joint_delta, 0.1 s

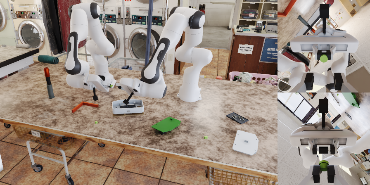R joints -16 16 25 140 95 80 -20, 489 -93 229, -1 100 0, -71 -1 -71, 11. L joints 7 18 18 134 110 74 -20, 487 -26 231, 0 -100 -1, 71 0 71, 32. Camera 1658 477 808, -85 -28 -44, -31 95 0

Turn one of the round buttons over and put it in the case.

R500500500500500500500496 L516505513491534475492500
